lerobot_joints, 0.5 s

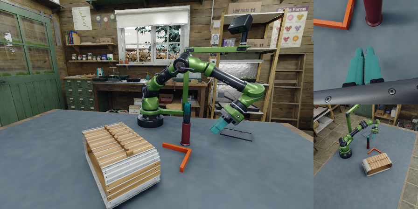R joints -44 55 35 71 -85 128 -57, 245 342 93, 4 -63 -78, -100 -6 0, 6. Camera 864 198 366, -95 -17 -26, -18 98 0
{"j1.pos": -44.1, "j2.pos": 54.5, "j3.pos": 35.2, "j4.pos": 71.0, "j5.pos": -85.2, "j6.pos": 128.1, "j7.pos": -57.0, "grip.pos": 6}

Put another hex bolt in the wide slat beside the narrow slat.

{"j1.pos": -38.2, "j2.pos": 48.7, "j3.pos": 26.4, "j4.pos": 79.9, "j5.pos": -94.2, "j6.pos": 128.9, "j7.pos": -72.3, "grip.pos": 0}
